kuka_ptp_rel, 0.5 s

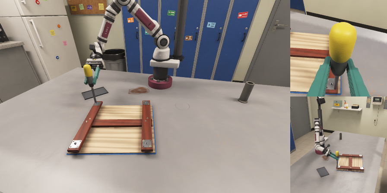R joints 63 38 113 66 69 14, 373 -276 157, 84 22 -49, 25 -97 0, 29. Camera 867 158 434, -81 -26 -52, -29 96 -2

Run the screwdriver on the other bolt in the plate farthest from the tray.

GRIP(0.0)
